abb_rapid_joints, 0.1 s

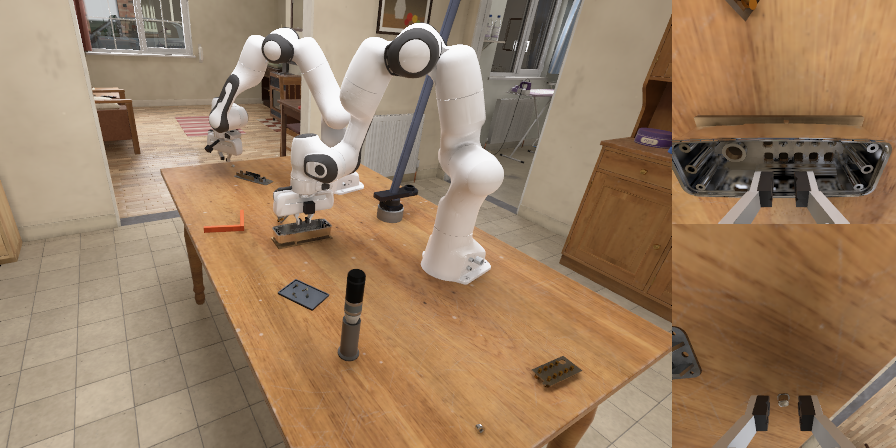R joints -24 29 -21 128 23 27 -92, 427 -754 54, 0 0 -100, 48 -88 0, 24. L joints 24 20 20 142 -19 21 -31, 378 14 67, 0 0 -100, -100 4 0, 17. Camera 879 1028 630, -47 -76 -45, -87 50 6
T_ROB_R: MoveAbsJ [-23.9,29.3,-20.9,127.7,23.0,26.6,-91.6], vmax, fine, tool0;
T_ROB_R: g_MoveTo 23.6;
T_ROB_L: MoveAbsJ [24.4,19.6,20.0,141.7,-18.9,21.1,-31.4], vmax, fine, tool0;
T_ROB_L: g_MoveTo 17.4;

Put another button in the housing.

T_ROB_R: MoveAbsJ [-24.6,29.2,-20.7,128.1,23.0,26.3,-92.8], vmax, fine, tool0;
T_ROB_L: MoveAbsJ [22.7,18.2,21.4,141.9,-16.9,22.0,-33.1], vmax, fine, tool0;
